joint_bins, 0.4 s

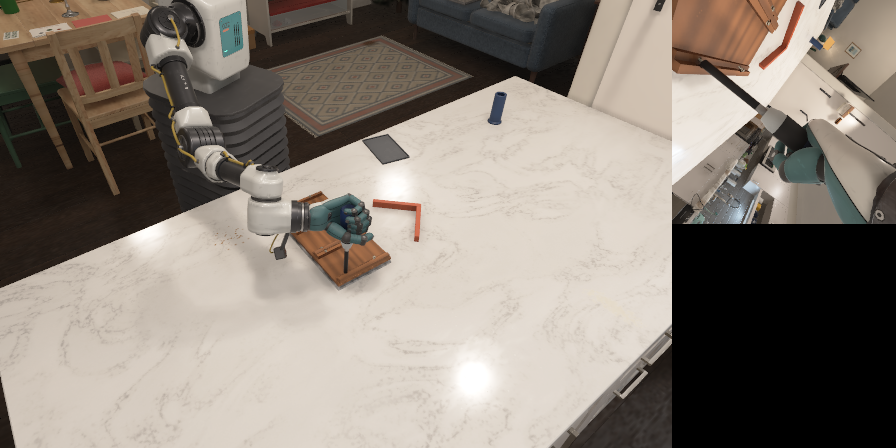R joints 52 27 57 89 -57 -158, 758 -339 182, 100 2 -8, -2 99 -10, 0, tips 35 62 104, 20 36 70, 5 35 70, -9 31 65, -23 35 56. Torso joints 276. Base. Camera 1077 -949 832, -42 62 -67, 83 55 -1

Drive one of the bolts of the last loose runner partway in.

129 128 125 129 128 126 0 128 128 128 128 128 128 128 128 128 128 128 128 128 128 128 128 128 128 128
